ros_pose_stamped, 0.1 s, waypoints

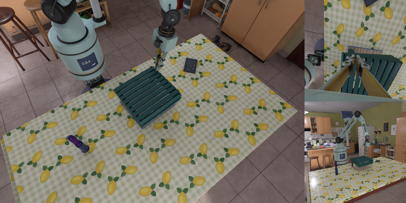R 487 347 207, 1 -19 -98, 100 6 0, 6. Base. Camera 1074 -115 1050, -40 29 -87, 58 82 0
pose: {position: {x: 0.4875, y: 0.3470, z: 0.2074}, orientation: {x: 0.681, y: 0.726, z: -0.067, w: 0.070}}
gripper: {position: 0.0061}
base: {forward: 0.0000, left: 0.0000, turn_left: 0.000}

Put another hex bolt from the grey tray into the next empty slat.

pose: {position: {x: 0.4883, y: 0.3443, z: 0.2054}, orientation: {x: 0.681, y: 0.726, z: -0.066, w: 0.069}}
gripper: {position: 0.0063}
base: {forward: 0.0000, left: -0.0004, turn_left: 0.000}
